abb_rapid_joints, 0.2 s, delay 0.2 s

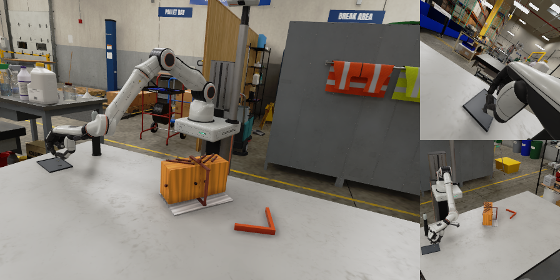R joints 5 58 82 105 -62 -25, 791 -260 58, 22 -40 -89, 28 -85 45, 0, tips 24 55 154, 26 77 157, 9 62 101, -14 58 89, -30 56 81. Torso joints 532. Base. Camera 1247 837 503, -81 -51 -30, -56 82 10
MoveAbsJ [4.9,57.9,81.6,104.5,-61.7,-24.6], vmax, fine, tool0;
g_MoveTo 0.0;
Set_thumb [24.5,55.1,154.2];
Set_index [26.5,76.7,156.6];
Set_middle [9.3,61.7,100.9];
Set_ring [-14.2,57.9,89.2];
Set_little [-30.4,56.3,81.3];
Set_torso [531.7];
Set_base [0.0,0.0,0.0];

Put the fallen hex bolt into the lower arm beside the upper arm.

MoveAbsJ [3.1,53.9,91.3,85.7,-61.8,-19.6], vmax, fine, tool0;
g_MoveTo 0.5;
Set_thumb [24.5,55.3,154.1];
Set_index [26.8,75.4,156.5];
Set_middle [9.2,61.7,101.0];
Set_ring [-14.2,57.9,88.9];
Set_little [-30.2,56.3,81.3];
Set_base [0.0,-0.1,0.0];
